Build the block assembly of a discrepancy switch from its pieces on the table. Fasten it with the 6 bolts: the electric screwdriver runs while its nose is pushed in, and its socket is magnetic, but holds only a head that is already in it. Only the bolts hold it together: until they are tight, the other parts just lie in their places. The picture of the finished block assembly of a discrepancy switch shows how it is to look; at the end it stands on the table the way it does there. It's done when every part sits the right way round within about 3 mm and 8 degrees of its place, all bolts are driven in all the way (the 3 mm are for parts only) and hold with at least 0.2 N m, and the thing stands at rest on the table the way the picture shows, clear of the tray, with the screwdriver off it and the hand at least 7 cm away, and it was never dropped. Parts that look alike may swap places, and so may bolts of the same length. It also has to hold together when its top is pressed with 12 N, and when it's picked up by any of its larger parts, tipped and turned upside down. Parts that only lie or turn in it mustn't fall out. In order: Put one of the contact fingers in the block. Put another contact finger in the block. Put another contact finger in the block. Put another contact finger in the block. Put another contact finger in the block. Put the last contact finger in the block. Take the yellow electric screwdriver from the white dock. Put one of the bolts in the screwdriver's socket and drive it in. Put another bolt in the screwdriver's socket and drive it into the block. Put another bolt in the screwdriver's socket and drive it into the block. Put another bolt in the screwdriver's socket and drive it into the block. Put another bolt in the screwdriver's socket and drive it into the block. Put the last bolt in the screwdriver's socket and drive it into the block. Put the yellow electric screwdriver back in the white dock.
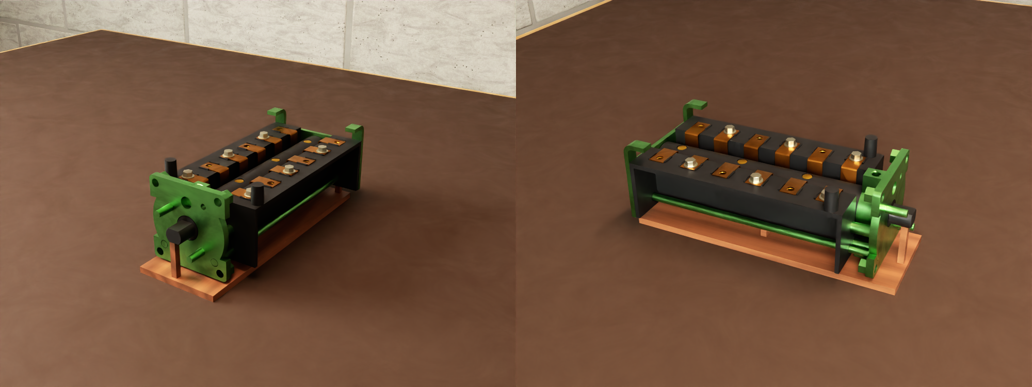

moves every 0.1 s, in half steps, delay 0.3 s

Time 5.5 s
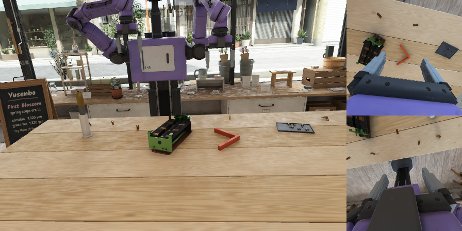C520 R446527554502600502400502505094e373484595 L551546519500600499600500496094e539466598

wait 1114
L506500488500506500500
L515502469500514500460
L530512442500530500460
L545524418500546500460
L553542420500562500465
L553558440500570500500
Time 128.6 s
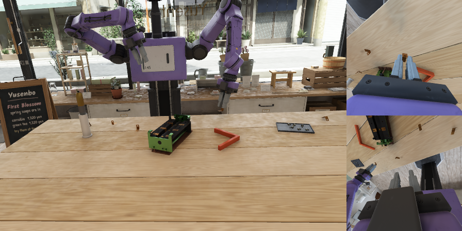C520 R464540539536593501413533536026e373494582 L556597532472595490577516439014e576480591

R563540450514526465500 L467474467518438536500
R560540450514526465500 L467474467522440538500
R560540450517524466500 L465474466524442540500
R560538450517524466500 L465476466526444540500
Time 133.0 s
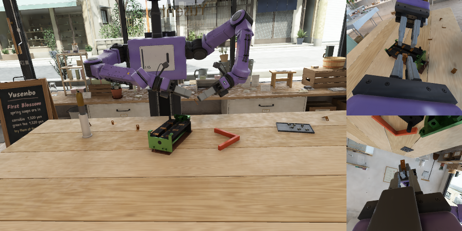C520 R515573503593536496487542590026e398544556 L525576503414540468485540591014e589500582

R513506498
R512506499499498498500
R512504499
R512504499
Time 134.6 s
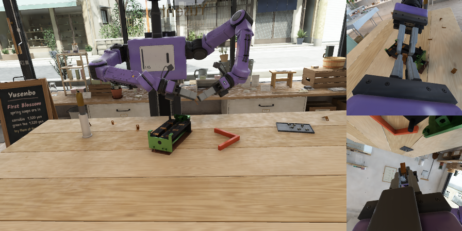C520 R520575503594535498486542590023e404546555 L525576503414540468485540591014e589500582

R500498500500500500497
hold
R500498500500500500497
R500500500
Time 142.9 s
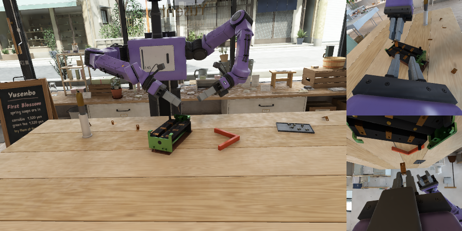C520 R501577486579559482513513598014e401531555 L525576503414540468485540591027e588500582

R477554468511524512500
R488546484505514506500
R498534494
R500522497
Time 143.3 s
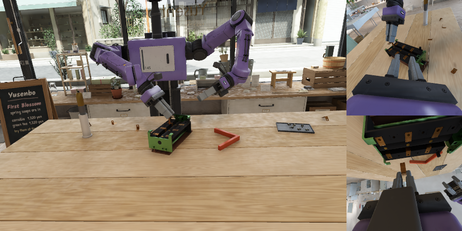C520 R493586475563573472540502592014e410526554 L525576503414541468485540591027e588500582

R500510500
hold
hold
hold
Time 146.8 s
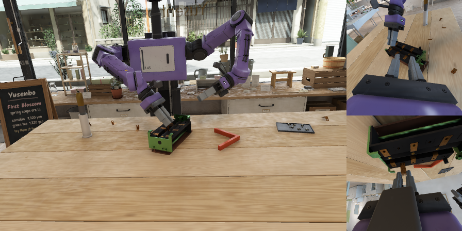C520 R492592474560574470543502590014e413529554 L525576503414540468485540591027e588500582

R500514500
R500512500500502500500
R500514500
R500514500
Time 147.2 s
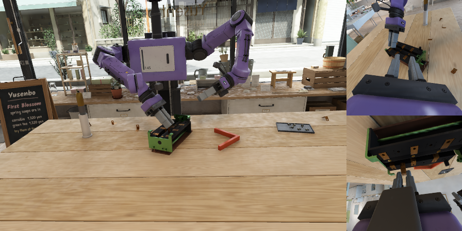C520 R492594474560574470543502590014e413531554 L525576503414540468485540591027e588500582

R502514499
R502512499
R502512499
R500512500
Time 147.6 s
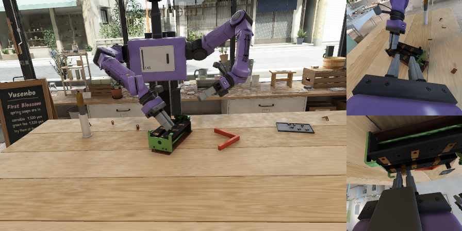C520 R492597474559574470544501590014e414532554 L525576503414540468485540591027e588500582

R501512502
R501508502
R501506502
hold
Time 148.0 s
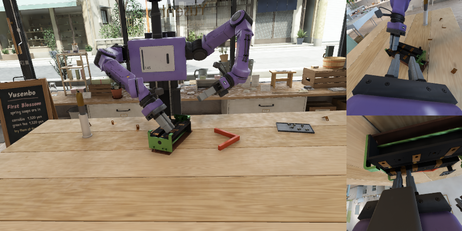C520 R493599473559574469544501590014e414534553 L525576503414540468485540591027e588500582

R500502500
hold
hold
hold
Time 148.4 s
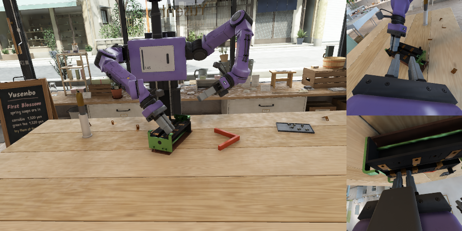C520 R493600473559574469544502590014e415535553 L525576503414540468485540591027e588500582

hold
hold
R500500500500500500507
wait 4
R500496500
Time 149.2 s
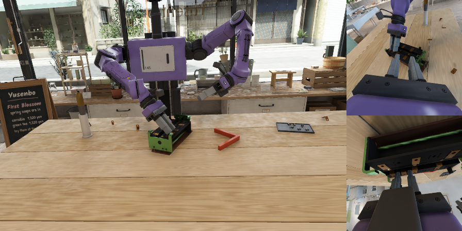C520 R493600474559574469544502590021e415535553 L525576504414540468485540591027e588500582

R500492500
R500484500
R498476501500500500505
R497464502
R495456504
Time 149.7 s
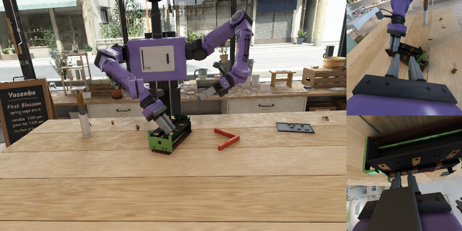C520 R493600473559574469544502590021e414534553 L525576503414540468485540591027e588500582

R494450502
R494452502
R496460501
R498472501
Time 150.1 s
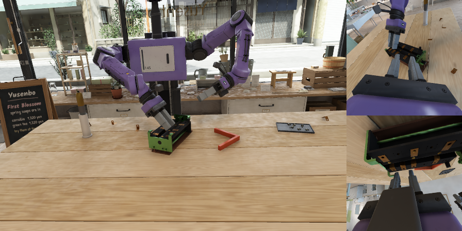C520 R492594474559574469544502590026e413531554 L525576503414540468485540591027e588500582

hold
R500494500
hold
hold
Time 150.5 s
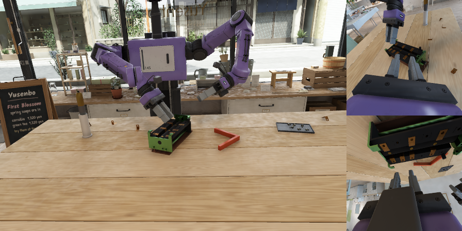C520 R492588474559574469544502590026e411527554 L525576503414540468485540591027e588500582

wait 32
R494492509501500502500
R485480523502500503500
R468470548505500506500e454440515
R450466575509500509500
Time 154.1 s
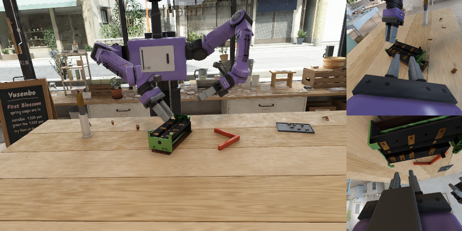C520 R492587474559574469544502590026e411526554 L525576503414540468485540591027e588500582

R434468594511502512500
R427474604513502515500
R422480608513502518500
R419486607513502518500e436424556
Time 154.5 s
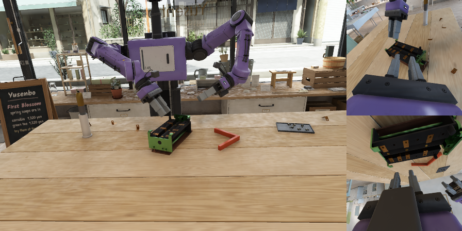C520 R487582481557577471544501590026e404518556 L525576503414540468485540591027e588500582

R415488608514502519500
R411492606517502520500
R408496605518502522500
R405502600516502523500
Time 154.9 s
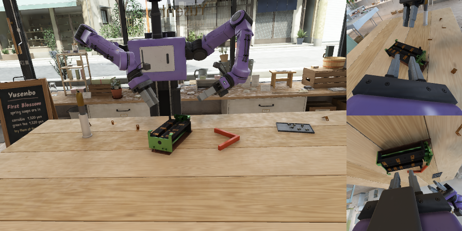C520 R474578499549583475546499589026e391503565 L525576503414540468485540591027e588500582

R402504597516502523500e456460566
R400508594518502524500
R395512590519504526500
R390516587518504529500
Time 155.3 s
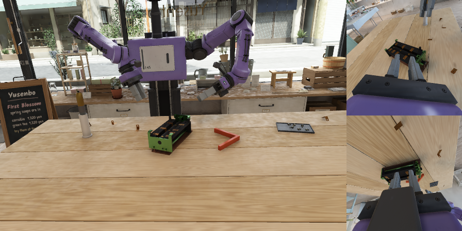C520 R458577517538591482548497588026e381494576 L525576503414540468485540591027e588500582

R388522581518504529500
R384526576519504530500e479482552
R381534568521506532500
R377538559522506534500
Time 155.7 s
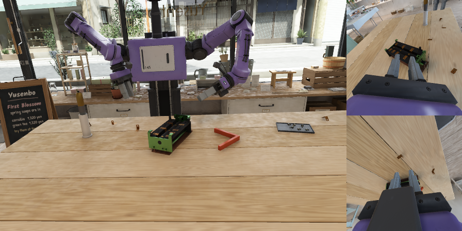C520 R440578533525596490550496587026e373489588 L525576503414540468485540591027e589500582

R376546547520506535500e506486515
R374554534520506535500
R377564517518506536500
R382572504518504536500
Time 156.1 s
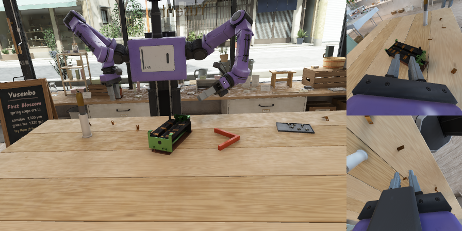C520 R422582545509600499553496585026e369486597 L525576503414540468485540591027e588500582

R394574490516504533500
R411572483514504527500
R433564482510502520500
R452554485505500514500e521526450
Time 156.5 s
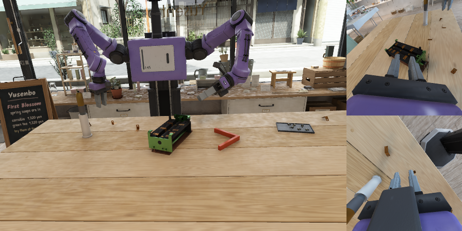C520 R398593550487598512557497582026e371486594 L525576504414540468485540591027e588500582

R469542491503500510500
R481530494
R489520498
hold
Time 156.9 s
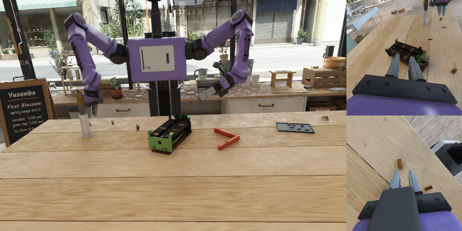C520 R385605547475595520558499581026e375491583 L525576503414541468485540591027e588500582

hold
hold
hold
hold
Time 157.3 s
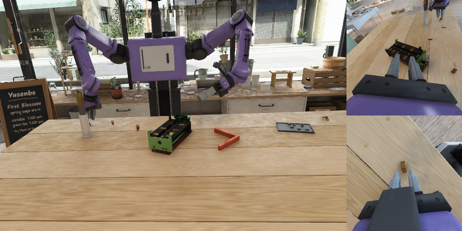C520 R383609546472594520559500581026e376493580 L525576503414541468485540591027e588500582

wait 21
R500502500
R498506501
R497510502
R495512504501498502500
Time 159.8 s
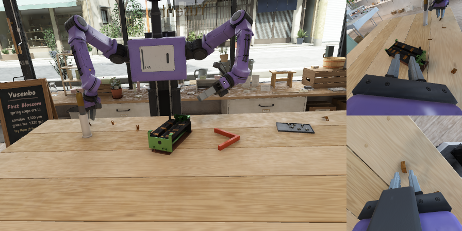C520 R383609546472594520559500581026e376493580 L525576503414540468485540591027e588500582

R496514505
R498514504
R497514502
R497512502
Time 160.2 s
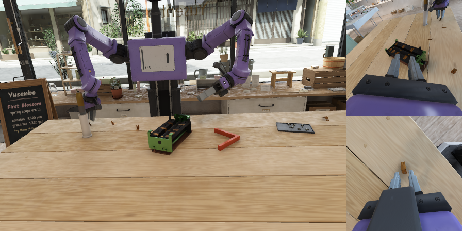C520 R382611547472594520558500581026e376494580 L525576503414541468485540591027e588500582

R495512504
R495510504
R497508502
R498504501
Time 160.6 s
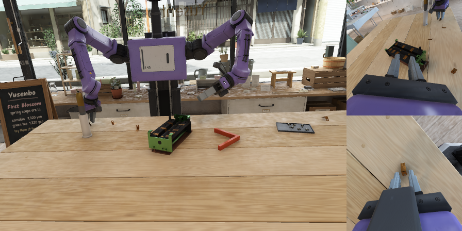C520 R382613547471594520558500581026e376495578 L525576503414541468485540591027e588500582

hold
hold
R500500500500500500497
hold
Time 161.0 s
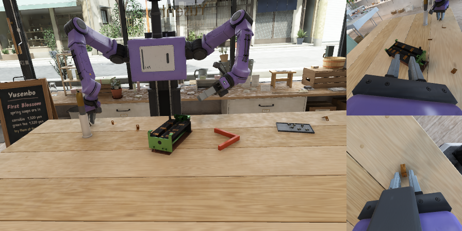C520 R381615548471594520558500581026e376496578 L525576503414541468485540591027e588500582

R500500500500500500497
hold
R500500500500500500497
hold
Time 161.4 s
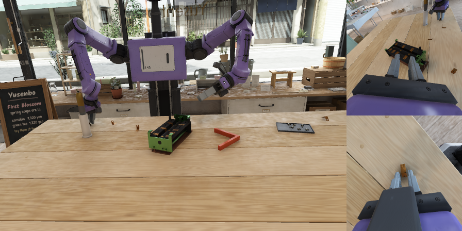C520 R381615548471594520558500581020e376496578 L525576503414541468485540591027e588500582

R500500500500500500497
hold
R500500500500500500497
hold
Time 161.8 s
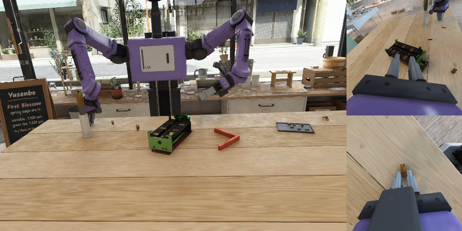C520 R381615548471594520558500581014e376496578 L525576503414540468485540591027e588500582

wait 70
R501498502
R506484505
R516464508499500498500
R541444520498500494500
R568432530496498491500
R593430537495498489500
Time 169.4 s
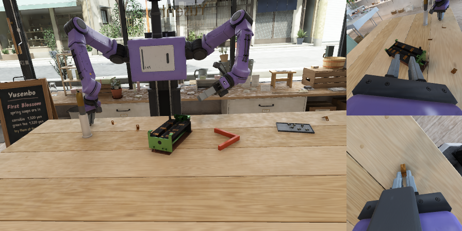C520 R382613548471594520558500582014e376496578 L525576503414541468485540591027e588500582

R603432537493498487500
R609438532494498485500e508466536
R613442527493498483500
R618444521493496483500
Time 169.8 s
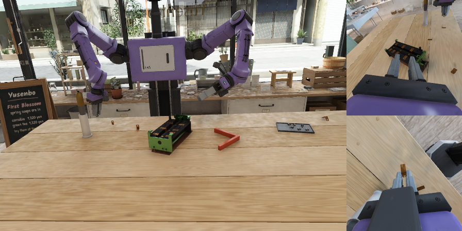C520 R394602553476596517557500582014e376489586 L525576503414540468485540591027e588500582

R622444516492496481500
R622448506492496481500
R625452499492498479500e520492493
R625456489491496477500
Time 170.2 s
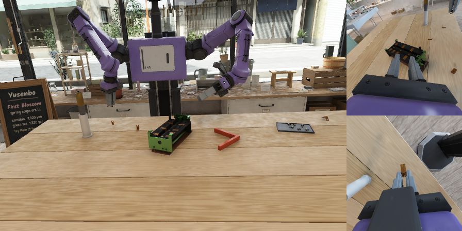C520 R413591558485598512555499583014e377483591 L525576503414540468485540591027e588500582

R629458481490496475500
R627462471488496477500
R627468461488496477500
R624474450487496475500e548508458
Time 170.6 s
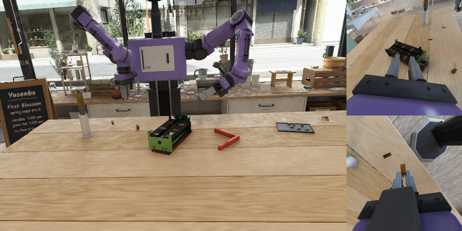C520 R432584558495600507553497584014e381481591 L525576503414541468485540591027e588500582

R623478438487496475500
R618484428486496473500
R611488418485496476500
R601496408485496476500
